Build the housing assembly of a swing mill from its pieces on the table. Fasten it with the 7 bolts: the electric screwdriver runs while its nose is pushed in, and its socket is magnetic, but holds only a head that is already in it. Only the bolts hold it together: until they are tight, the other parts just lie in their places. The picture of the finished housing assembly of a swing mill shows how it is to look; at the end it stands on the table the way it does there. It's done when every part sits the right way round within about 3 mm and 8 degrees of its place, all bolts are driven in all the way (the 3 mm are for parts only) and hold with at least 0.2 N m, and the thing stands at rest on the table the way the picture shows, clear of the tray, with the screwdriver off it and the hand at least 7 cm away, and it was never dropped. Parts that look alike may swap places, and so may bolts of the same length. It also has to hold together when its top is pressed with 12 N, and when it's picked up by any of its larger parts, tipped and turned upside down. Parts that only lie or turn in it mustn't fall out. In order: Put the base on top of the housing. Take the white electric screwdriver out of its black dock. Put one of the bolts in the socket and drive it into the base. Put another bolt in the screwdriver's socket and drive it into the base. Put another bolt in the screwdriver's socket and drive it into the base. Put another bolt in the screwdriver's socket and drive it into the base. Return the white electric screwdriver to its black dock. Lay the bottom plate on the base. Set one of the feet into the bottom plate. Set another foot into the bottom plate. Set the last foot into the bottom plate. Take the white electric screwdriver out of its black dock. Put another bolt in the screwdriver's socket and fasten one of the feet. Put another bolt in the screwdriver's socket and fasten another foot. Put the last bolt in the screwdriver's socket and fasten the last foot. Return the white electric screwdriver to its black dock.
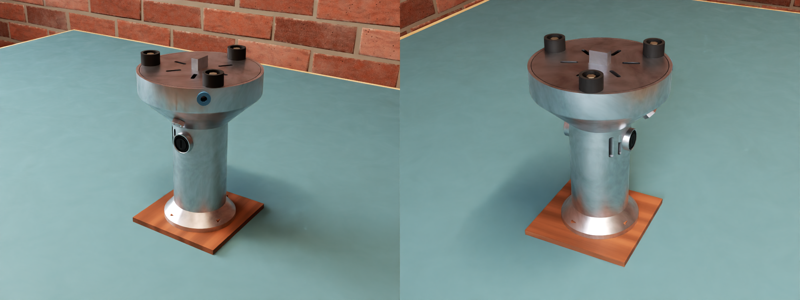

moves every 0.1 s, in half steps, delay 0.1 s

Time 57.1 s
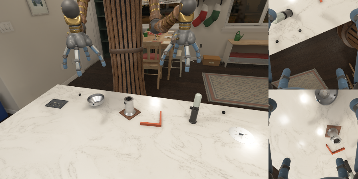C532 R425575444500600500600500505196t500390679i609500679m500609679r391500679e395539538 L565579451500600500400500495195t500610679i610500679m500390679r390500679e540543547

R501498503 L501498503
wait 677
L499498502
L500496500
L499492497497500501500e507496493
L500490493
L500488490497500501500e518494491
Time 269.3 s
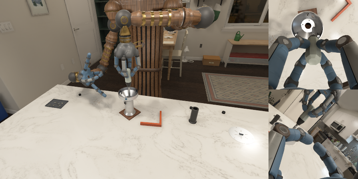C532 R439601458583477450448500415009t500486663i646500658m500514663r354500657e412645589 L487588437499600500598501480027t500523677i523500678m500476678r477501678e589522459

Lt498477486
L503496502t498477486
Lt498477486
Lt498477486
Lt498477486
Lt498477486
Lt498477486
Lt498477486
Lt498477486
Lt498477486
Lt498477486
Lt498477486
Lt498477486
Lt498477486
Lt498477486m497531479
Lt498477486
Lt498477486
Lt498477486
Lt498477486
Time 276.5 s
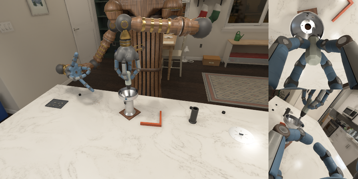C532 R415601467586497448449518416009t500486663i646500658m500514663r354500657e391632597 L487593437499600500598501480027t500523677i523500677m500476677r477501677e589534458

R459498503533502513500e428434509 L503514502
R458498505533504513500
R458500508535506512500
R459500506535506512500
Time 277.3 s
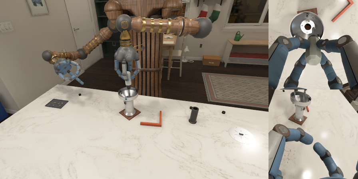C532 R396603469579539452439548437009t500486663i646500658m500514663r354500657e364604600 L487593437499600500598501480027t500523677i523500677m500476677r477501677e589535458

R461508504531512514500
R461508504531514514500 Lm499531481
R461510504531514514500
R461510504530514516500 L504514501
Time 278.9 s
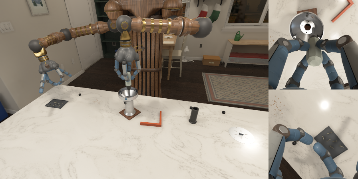C532 R358622472527595484407530521009t500486663i646500658m500514663r354500657e345556588 L487594437499600499598501481027t500523677i521498676m495476677r475503678e589534458

R462534503518524523500 Li471500482r531499481
R459540506517526521500 L503516502i472501482m503531481r531498481
R458548505514526522500
R452558506512528518500e504506469
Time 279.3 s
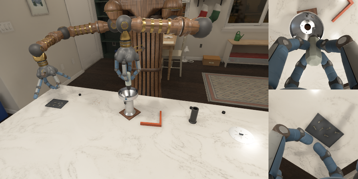C532 R350629473512599493409513539009t500486663i646500658m500514663r354500657e345552581 L487594437499600499598501480027t500523677i522498677m497476677r475502677e589534458

R446566504508530510500 L503514502
R457568502504524505500
R474568502501514503500e506534487
R492552502498506503500
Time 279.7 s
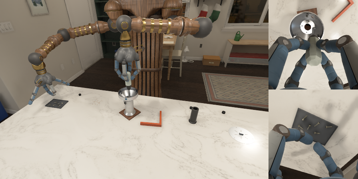C532 R337645474501600500420501559009t500486663i646500658m500514663r354500657e347556576 L487594437499600499598501480027t500523677i522499677m497476677r475502677e589534458

R503534502
R507514500499500502500
R504504501
hold
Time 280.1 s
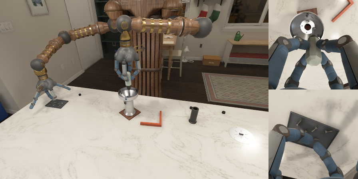C532 R336653474500600500421500562009t500486663i646500658m500514663r354500657e347560576 L487594437499600499598501480027t500523677i522499677m497476677r475502677e590534458

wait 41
Lm502530481
hold
hold
hold
hold
hold
hold
hold
Lr531499481
hold
hold
hold
hold
hold
hold
hold
hold
hold
hold
hold
hold
hold
hold
hold
hold
hold
hold
hold
hold
hold
hold
hold
hold
hold
hold
hold
hold
hold
R502502501
R500514500
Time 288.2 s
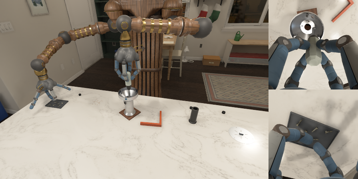C532 R336653474500600500421500562009t500486663i646500658m500514663r354500657e347560576 L487594437499600499598501480027t500523677i522499677m497476677r476502677e589534458

R499528497
R502542497500502500500
R504548498e508524481
R504540498
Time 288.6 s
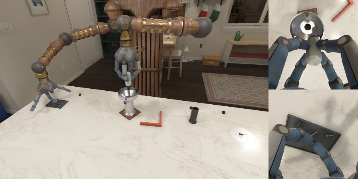C532 R336659473500600500422500562009t500486663i646500658m500514663r354500657e348564574 L487594437499600499598501480027t500523677i522499677m497476677r476502677e589534458

R501526498
R501518503 Lr531498481
R502510504
hold
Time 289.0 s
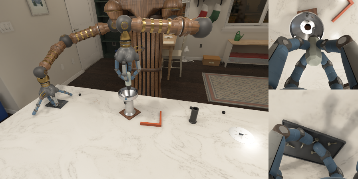C532 R336667473500600500422500562009t500486663i646500658m500514663r354500657e349567573 L487594437499600499598501480027t500523677i522499677m497476677r476502677e589534458

R502500501m500501500
Rt500504500m500496500
Rt500505500m500495500
Rt500505500
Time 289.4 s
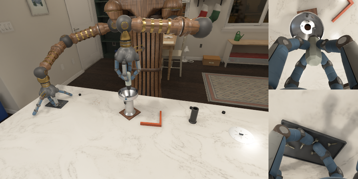C532 R336667473500600500422500562005t500488663i646500658m500512663r354500657e349568573 L487594437499600499598501480027t500523677i522499677m497476677r476502677e589534458

Rt500505500m500495500
Rt500501499m500498499r500500501
Rt500502498i497500502m500496497r504500504
Ri495500504m500496496r506500505
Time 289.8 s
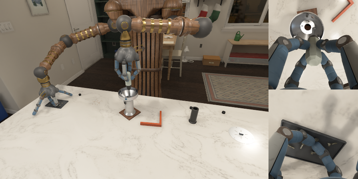C532 R336667473500600500422500562000t500492663i646500658m500509663r354500657e349568573 L487594437499600499598501480027t500523677i522499677m497476677r476502677e589534458

Rt500503498i495500504m500495497r508500506
Ri492500506r507500505
Ri492500506r507500505
Rt500504498i492500506m500494496r506500504
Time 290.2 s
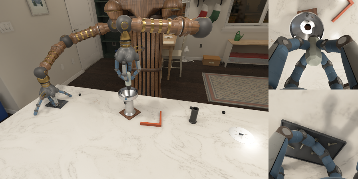C532 R336667473500600500422500562000t500492662i638500664m500508662r363500664e349568573 L487594437499600499598501480027t500523677i522499677m498476677r476502677e589534458

Ri492500505m500493495r508500505
Ri492500505m500494496r508500505
R503498502t500503498i492500505m500495497r508500505
R503496502i492500505
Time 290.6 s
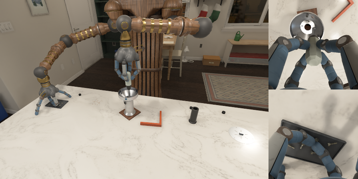C532 R336667473500600500422500562000t500492663i632500668m500508662r368500668e349568573 L487594437499600499598501480027t500523677i522499677m498476677r476502677e589534458

R503496502t500502498i492500505m500496497
R503496502i495500503m500497498r505500503
R502494501t500502499i497500501r503500502
R502494501i499500500r501500501
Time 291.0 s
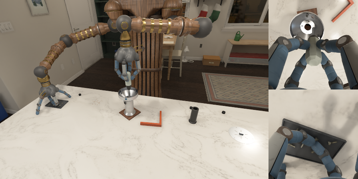C532 R336666474500600500422500562000t500492662i627500671m500508662r372500670e349567574 L487594437499600499598501480027t500523677i522499677m498476677r476502677e589534458

Ri502500499r499500500
Rr498500499
Rt500501499i503500499r498500499
Ri502500499
Rr498500499
Ri501500499
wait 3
Rr500500499
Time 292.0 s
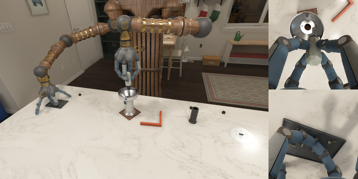C532 R336666474500600500422500562000t500492663i631500669m500508663r369500669e349567574 L487594437499600499598501480027t500523677i522499677m498476677r476502677e589534458

hold
Rr499500499
hold
hold
hold
hold
hold
hold
hold
Lr531499481
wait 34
L503512502
R501486498 L504482501
R499472497 L506442499
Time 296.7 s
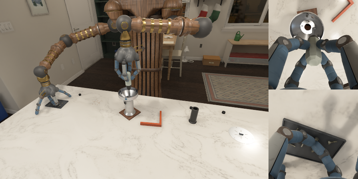C532 R336666474500600500422500562000t500492663i631500669m500508663r368500668e349567574 L487594437499600499598501480027t500523677i522499677m498476677r476502677e589534458

R503452499500498500500 L494420505e482458502
R509434504500494500500e493464500 L480416515497498501500
R528422505498484499500 L468426522
R548418501498476496500 L462434520
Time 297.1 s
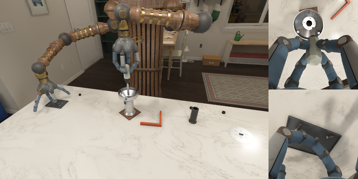C532 R337656473500600500420500561000t500492663i631500669m500508663r368500668e348562575 L485580438499600499598501480027t500523677i522499677m498476677r475502677e587526458

R556422497494472491500e495470507 L459444520
R553430493490472486500 L462452520
R547438496486472481500 L462458520
R543446501484474477500 L462462520
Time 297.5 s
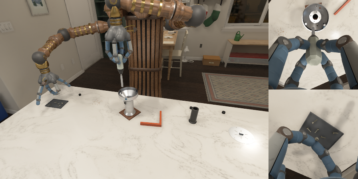C532 R347640472506600495410507544000t500492663i631500669m500508663r368500668e346555580 L476567442499600499598500481027t500523677i522499677m498476677r475502677e577519459

R540450501483476479500 L462460520e453478509
R543454501482478477500e500518522 L462458520
R544456499480478476500 L462456520
R544456499479478478500 L461456517
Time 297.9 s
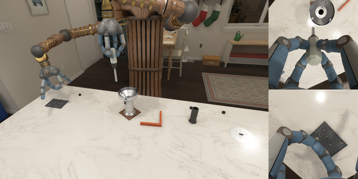C532 R357629472523596486407526524000t500492663i631500669m500508663r368500668e346557587 L467559446500600499598500481027t500523677i522499677m498476677r475502677e568514460

R543462501478478480500 L463458518
R542466500476478481500 L461458522e450476512
R542466500476480481500 L461460524
R543464501476480481500 L464460524
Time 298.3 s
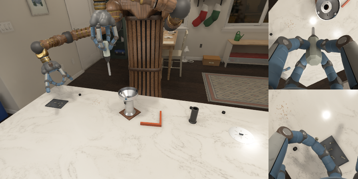C532 R366620471540589475409541503000t500492663i631500669m500508663r368500668e347564593 L458550449499600499598500481027t500523677i522499677m498476677r475502677e558509463

R543468501474482482500 L462460523
R543470501474482482500 L461458522
R542472500473482483500 L462458520e449476525
R540474498473484483500e516552509 L465456519
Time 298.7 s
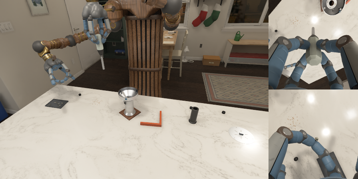C532 R376613471555577467416551481000t500492663i631500669m500508663r368500668e350574597 L449542454499600499598500481027t500523677i522499677m498476677r475502677e548505466

R542478500473484483500 L474464516
R544478499470484484500 L482474512
R546482497469486486500 L493488507
R544484496469488486500
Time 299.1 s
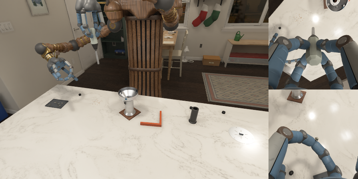C532 R385607470567562459426554460000t500492663i631500669m500508663r368500668e354586600 L442535457500600499598500481027t500523677i522499677m498476677r476502677e540500470

R543486498469488486500e533560498 L503496502
R541488497469488486500
R542488500469490486500
R543490501467492487500
